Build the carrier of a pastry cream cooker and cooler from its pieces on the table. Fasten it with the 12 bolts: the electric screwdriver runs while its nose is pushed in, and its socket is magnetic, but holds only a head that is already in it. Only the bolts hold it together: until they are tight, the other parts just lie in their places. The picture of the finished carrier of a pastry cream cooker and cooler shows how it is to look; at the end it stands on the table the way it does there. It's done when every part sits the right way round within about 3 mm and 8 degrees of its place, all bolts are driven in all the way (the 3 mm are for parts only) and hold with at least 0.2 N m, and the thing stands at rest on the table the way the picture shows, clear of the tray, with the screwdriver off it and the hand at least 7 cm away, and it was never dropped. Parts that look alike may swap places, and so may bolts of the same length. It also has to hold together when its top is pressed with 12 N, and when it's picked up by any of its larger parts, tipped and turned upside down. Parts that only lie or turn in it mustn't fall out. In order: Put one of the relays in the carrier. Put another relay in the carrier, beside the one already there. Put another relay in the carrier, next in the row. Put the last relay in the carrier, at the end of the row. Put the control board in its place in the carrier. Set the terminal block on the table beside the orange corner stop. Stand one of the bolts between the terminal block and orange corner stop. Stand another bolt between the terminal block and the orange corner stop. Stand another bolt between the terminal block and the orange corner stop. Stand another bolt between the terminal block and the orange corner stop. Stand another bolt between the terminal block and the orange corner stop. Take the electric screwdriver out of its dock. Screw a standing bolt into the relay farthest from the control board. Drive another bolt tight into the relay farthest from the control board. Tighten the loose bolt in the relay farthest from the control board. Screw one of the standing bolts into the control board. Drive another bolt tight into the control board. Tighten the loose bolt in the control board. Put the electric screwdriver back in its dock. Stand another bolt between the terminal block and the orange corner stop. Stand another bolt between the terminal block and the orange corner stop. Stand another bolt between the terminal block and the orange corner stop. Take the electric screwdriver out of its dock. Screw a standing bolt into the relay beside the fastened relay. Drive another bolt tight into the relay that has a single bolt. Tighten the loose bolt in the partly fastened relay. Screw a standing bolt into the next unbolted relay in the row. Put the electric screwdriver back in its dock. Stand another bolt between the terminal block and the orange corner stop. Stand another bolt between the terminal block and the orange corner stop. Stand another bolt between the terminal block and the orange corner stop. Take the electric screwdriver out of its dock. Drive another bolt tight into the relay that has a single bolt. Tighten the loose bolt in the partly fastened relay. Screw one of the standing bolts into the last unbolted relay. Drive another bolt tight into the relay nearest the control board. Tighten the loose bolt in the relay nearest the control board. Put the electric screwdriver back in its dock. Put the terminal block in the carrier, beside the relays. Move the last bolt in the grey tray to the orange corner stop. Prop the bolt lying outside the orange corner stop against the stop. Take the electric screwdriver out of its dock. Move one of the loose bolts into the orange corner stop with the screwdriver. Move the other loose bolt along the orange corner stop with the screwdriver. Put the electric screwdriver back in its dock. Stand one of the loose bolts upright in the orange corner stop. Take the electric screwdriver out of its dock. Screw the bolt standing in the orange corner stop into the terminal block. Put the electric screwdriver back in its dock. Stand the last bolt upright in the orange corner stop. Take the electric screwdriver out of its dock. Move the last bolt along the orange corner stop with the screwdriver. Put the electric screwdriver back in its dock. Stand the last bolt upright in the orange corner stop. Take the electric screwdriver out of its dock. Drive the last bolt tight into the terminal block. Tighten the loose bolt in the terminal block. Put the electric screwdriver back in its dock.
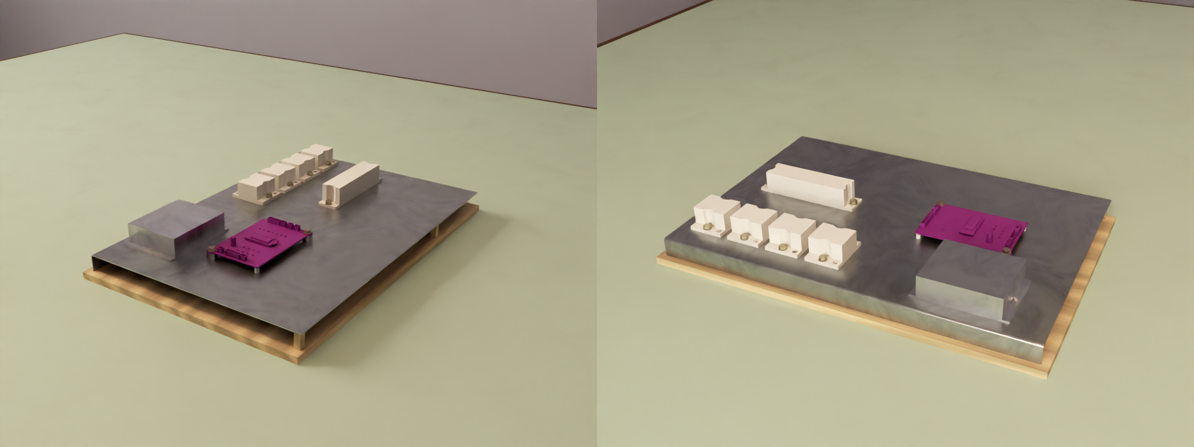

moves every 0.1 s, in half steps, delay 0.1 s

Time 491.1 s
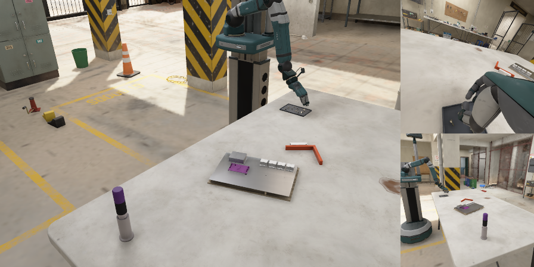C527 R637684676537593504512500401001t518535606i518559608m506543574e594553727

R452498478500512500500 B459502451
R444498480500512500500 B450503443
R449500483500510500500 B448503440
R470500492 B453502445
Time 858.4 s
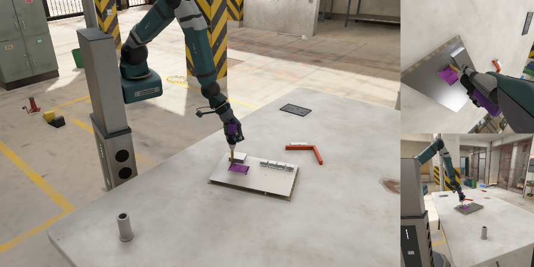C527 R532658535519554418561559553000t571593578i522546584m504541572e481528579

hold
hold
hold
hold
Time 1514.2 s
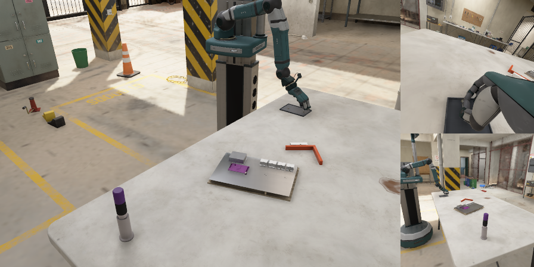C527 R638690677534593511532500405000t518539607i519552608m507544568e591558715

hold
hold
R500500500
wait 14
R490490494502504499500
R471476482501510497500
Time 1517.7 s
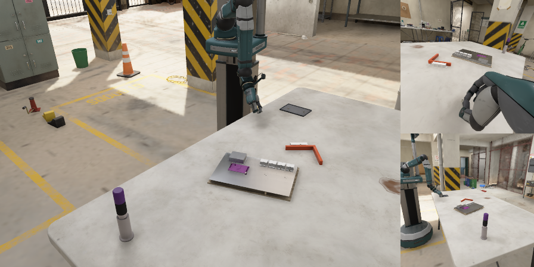C527 R571680649548585480461500408000t518539607i519552608m507544568e551549697

hold
hold
hold
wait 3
R502500499 B504500504
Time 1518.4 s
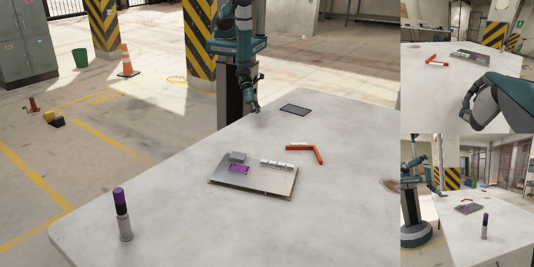C527 R570680649548585480461500408000t518539607i519552608m507544568e551549697

R510500501500498500500 B512500514
R525502504500494500500 B523501527
R542502509500490500500 B533501541
R549502512500488500500 B542502552
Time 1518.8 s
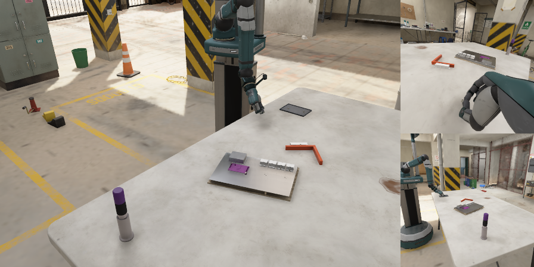C527 R577680646550585484469500405000t518539607i519552608m507544568e553549693

R545500516502490499500 B550503562
R540500517502490499500 B558504569
R532500516500492500500i500498499 B563505573
R523500514500494500500 B565505576
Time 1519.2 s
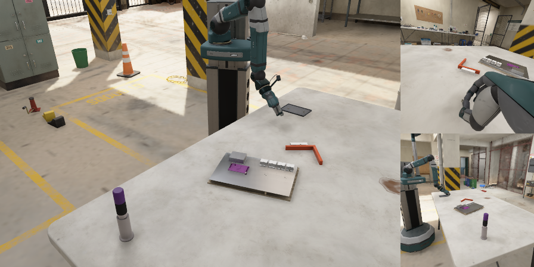C527 R601680639552585497495500400000t518539607i519552608m507544568e564549680

R518500512500496500500 B566505576
R510500508 B566505575
B564505573
R498500496 B559505567
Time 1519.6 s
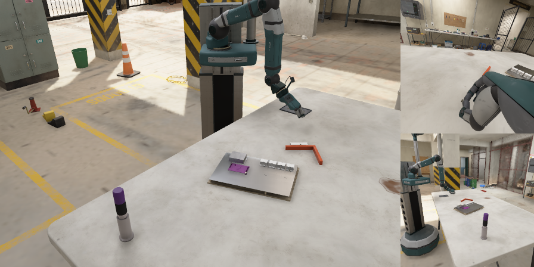C527 R625680632551585512523500403000t518539607i519552608m507544568e581549660

R492500490500502500500 B553504560
R485500481500506500500 B546503549
R480500474500508500500 B537502539
R477498469500508500500 B526502529
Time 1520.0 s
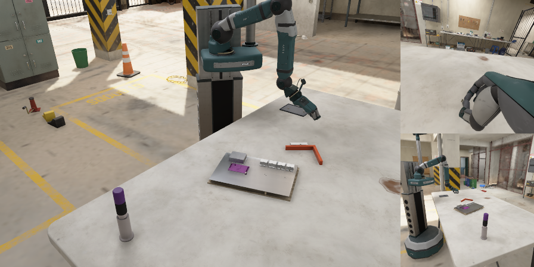C527 R637680626549585518535500406000t518539607i519552608m507544568e589549650

R474498468500510500500 B515501517
R471498465500510500500
R470498462498510500500
R478498474498508500500
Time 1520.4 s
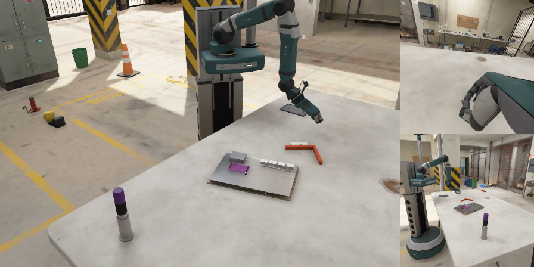C527 R635680616550585516531500405000t518539607i519552608m507544568e589549641

R490500486
hold
R498500498
hold
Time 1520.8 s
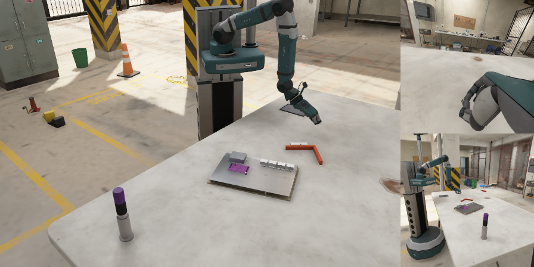C527 R634680615550585515529500404000t518539607i519552608m507544568e588549640

R498500498
R498500498
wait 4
E495500
E477499
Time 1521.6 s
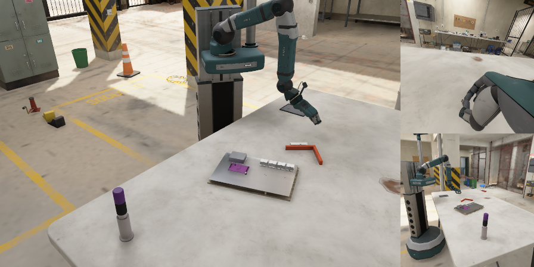C527 R633680615550585515529500404000t518539607i519552608m507544568e588549640

E450497
E418494
E389492
E365491
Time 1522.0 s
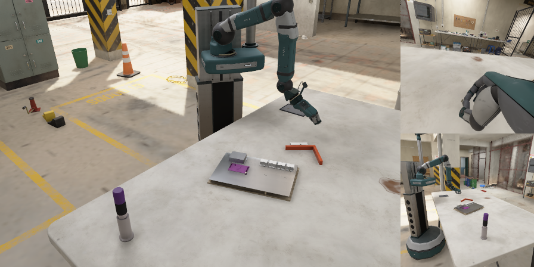C527 R633680615550585515529500404000t518539607i519552608m507544568e588549640

E349490
E343490
E346490
E358490
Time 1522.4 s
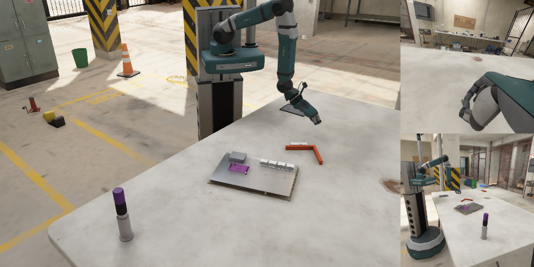C527 R633680615550585515529500404000t518539607i519552608m507544568e588549640

E378492
E405494
E439496
hold
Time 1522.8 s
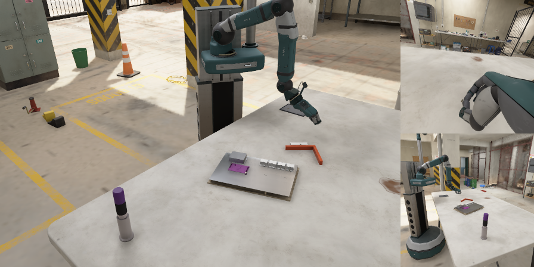C527 R633680615550585515529500404000t518539607i519552608m507544568e588549640

hold
hold
hold
hold
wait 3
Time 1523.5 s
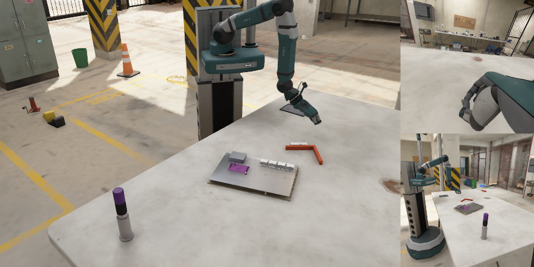C527 R633680615550585515529500404000t518539607i519552608m507544568e588549640

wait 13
R489502489500504500500
R471506471500510500500
R453510454500514500500
R443514438500518500500
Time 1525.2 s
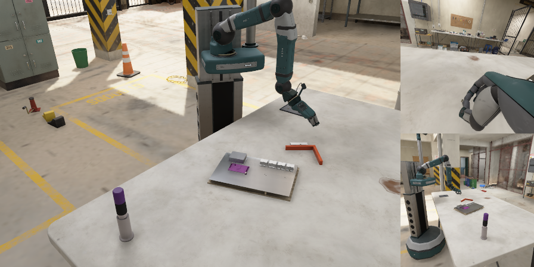C527 R628681609551585512523500403000t518539607i519552608m507544568e585550636

R434516432500522500500
R432514431500522500500
R430514433500522500500
R427516434500522500500
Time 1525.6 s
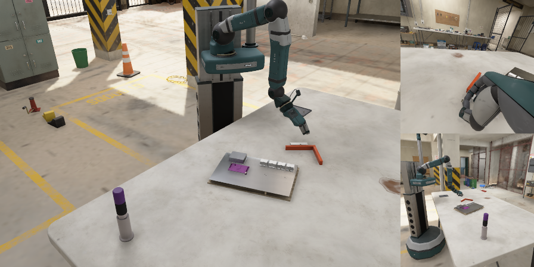C527 R614684594552585504507500400000t518539607i519552608m507544568e577553626

R434518440500520500500
R443520451499516502500i501497498
R461520468499510502500
R482520484
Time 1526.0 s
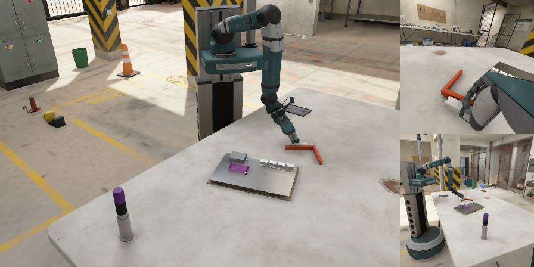C527 R603689584552585498496501400000t518539607i519552608m507544568e570557620

R491518493
Rt500502499i500498499
hold
hold
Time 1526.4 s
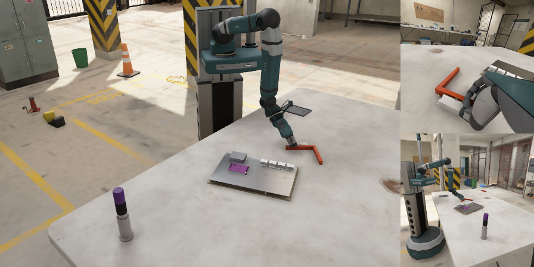C527 R602691583552586498495500400000t518540606i519551608m507544568e570560619

hold
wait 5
R496486501499498504500i500499499
R489460501499494510500t500499500i500503500m500500502
R478442504498486520500t500496500i499507500m500501504
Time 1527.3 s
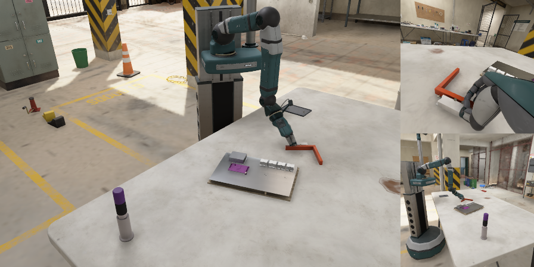C527 R601687583549587498497500400000t518540606i519552608m507544569e569555620

R463436506497474534500t500495500i499507500
R459444505498472537500m500500502
R465456505500476529500m500500502
R480472505501484519500
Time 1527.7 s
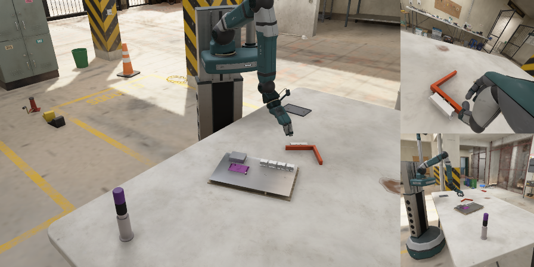C527 R592676585527596504516499401001t518535606i518559608m507544572e562539625

R491488502
Rm500500501
hold
hold
hold
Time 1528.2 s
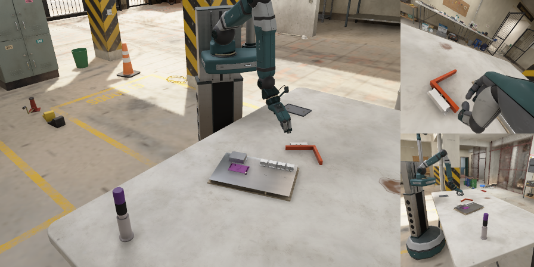C527 R591674585523597505519500402002t518534606i518559608m507544574e561537626

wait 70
R512502495
R535506485501498496500
R563508476501496496500
R585506470500494494500
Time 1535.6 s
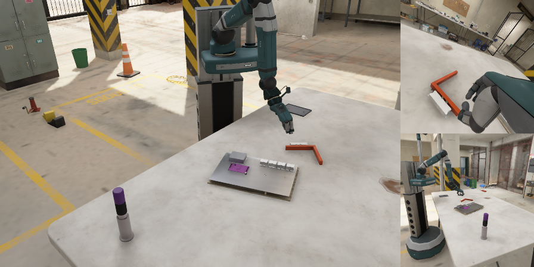C527 R596675583525597506519501402002t518534606i518559608m507544574e564540626

R598504469500492494500
R602504470502492494500
R603502473502492494500
R605500475500492494500
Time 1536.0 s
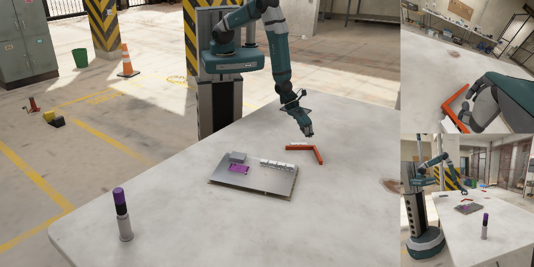C527 R617676576528596508525501403002t518534606i518559608m507544574e573546627

R606500478500492494500
R605500480502494494500
R603502481502494494500
R600508482500494494500
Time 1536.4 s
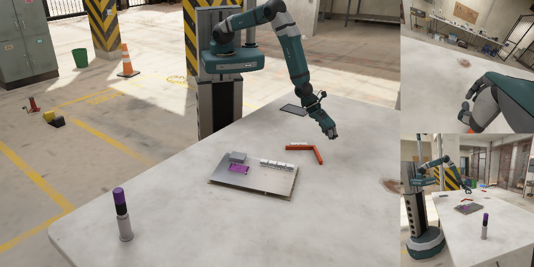C527 R640676571531594511530501405002t518534606i518559608m507544574e581555629

R593516487500494494500
R588524491501496496500
R576528496501496496500
R554526499
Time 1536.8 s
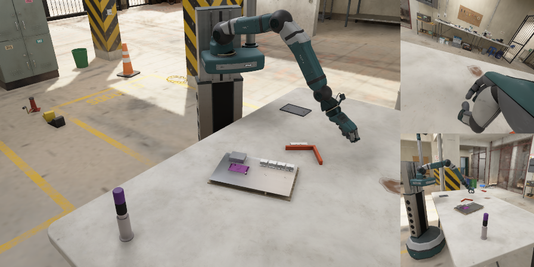C527 R658679569533593513534501406002t518535606i518559608m507544574e586566629

R533516501499498496500
R515506500
hold
R498500499
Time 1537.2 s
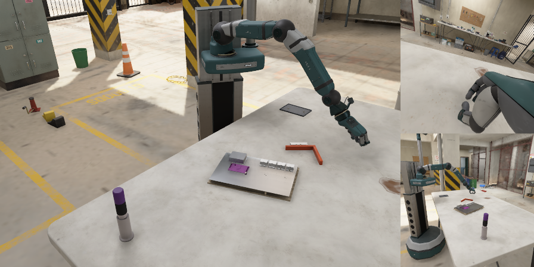C527 R667683569535593513535500406002t518535606i518559608m507544574e589574630

hold
hold
hold
hold
R499500498 B497500497
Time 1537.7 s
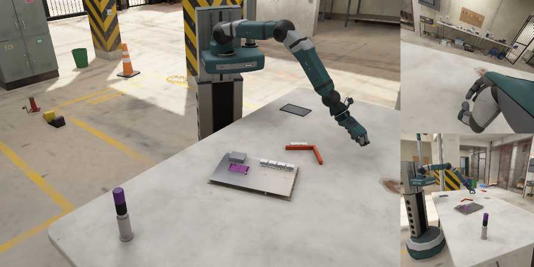C527 R667683569535593513535500406002t518535606i518559608m507544574e589574630

R492500492500502500500 B491500489
R478498482500504500500 B483500481
R470496474500506500500 B475500475
R469498474500506500500 B468500470
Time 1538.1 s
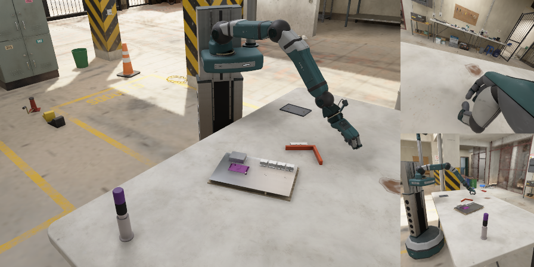C527 R655683562536593510527500404002t518535606i518559608m507544574e584574630

R468500477500506500500 B461501462
R462500475500508500500 B455501452
R455498474500508500500 B450501445
R456500476500508500500 B445502438
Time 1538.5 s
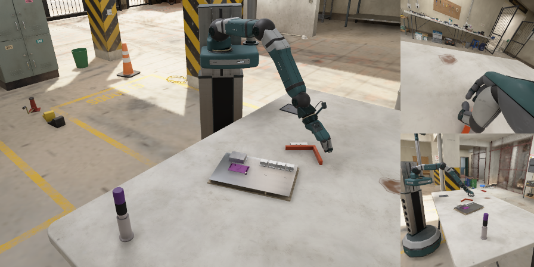C527 R619683558537593502505500400002t518535606i518559608m507544574e564573640

R457500480500506500500 B442502431
R458500485500506502500 B439503427
R463498490500504500500 B437503424
R471500494500504500500 B436503422
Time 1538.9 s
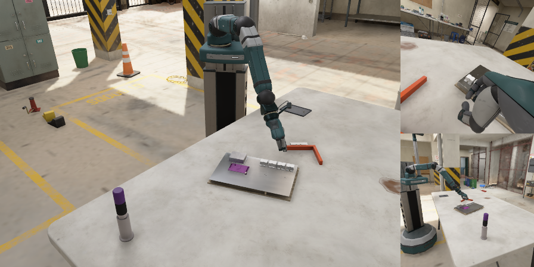C527 R579683564536593493481500402002t518535606i518559608m507544574e549572653

R481500495 B437503421
R487500497500502500500 B438504421
R496500499 B440504423
R508500499 B443503429
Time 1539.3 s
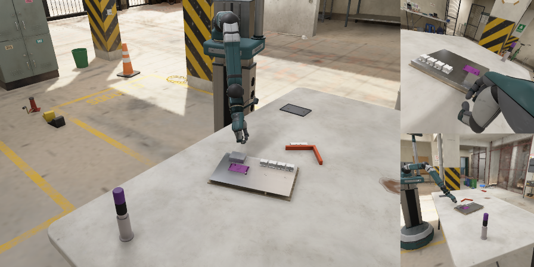C527 R537683586533593483454500411002t518535606i518559608m507544574e532572683

R521500497500496500500 B447503434
R529500496 B452503439
R531502494500496500500 B457502446
R540502491500494500500 B464501457
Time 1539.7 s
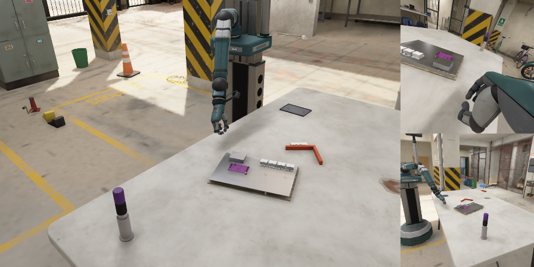C527 R520683606530593478440500420002t518535606i518559608m507544574e530573703

R551500489500492500500 B471501464
R550502487500492500500 B479501472
R550502489500492500500 B487501482
R554500487500492500500 B494500492
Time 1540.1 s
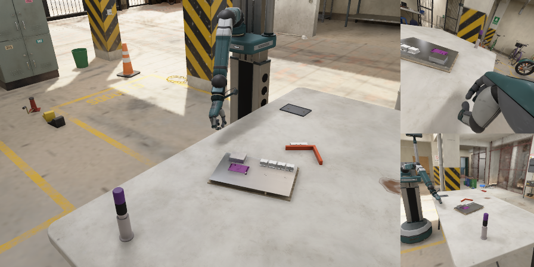C527 R522683614529593477439500421002t518535606i518559608m507544574e534573711

R557500487500492500500 B495500497
R545500491500494500500 B489500499
R527498495500496500500 B480500499
R516496500 B471500500
